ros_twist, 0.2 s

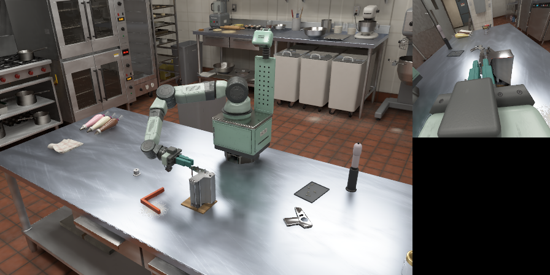R 457 3 173, -9 99 -8, 100 9 -2, 10. Camera 1507 891 947, -72 -54 -43, -59 81 -4

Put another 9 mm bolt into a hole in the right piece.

twist: {linear: {x: -0.003, y: -0.038, z: 0.067}, angular: {x: -0.01, y: -0.05, z: 0.05}}
gripper: {position: 0.010}
